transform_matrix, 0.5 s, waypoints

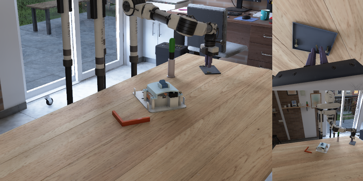R 550 322 40, 0 0 -100, 94 -35 0, 13. Base. Camera 1583 -1710 779, -57 73 -37, 79 61 0
matrix: 0.349 0.937 -0.003 0.550 0.937 -0.349 -0.001 0.322 -0.002 -0.002 -1.000 0.040; gripper: 0.013
base: 0.000 0.000 0.000

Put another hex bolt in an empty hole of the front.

matrix: -0.252 0.968 -0.002 0.555 0.968 0.252 -0.002 0.328 -0.002 -0.002 -1.000 0.040; gripper: 0.000
